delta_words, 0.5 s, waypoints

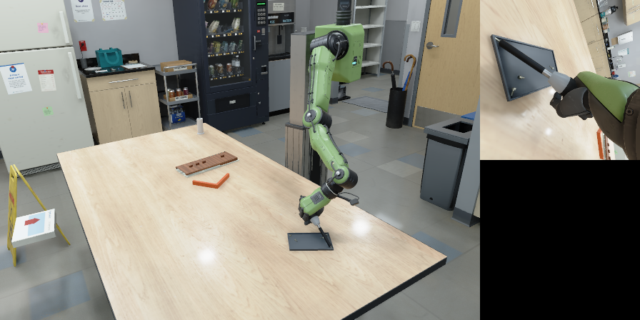R 214 744 1153, -19 86 47, -89 6 -46, 0, tips 35 64 102, 20 38 67, 6 37 67, -10 35 60. Base. Camera 778, -2 40 92, 100 4 0

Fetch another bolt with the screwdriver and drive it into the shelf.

R right 1 up 4 near 3t500501499i501506491m500510493r499510493 B500500500
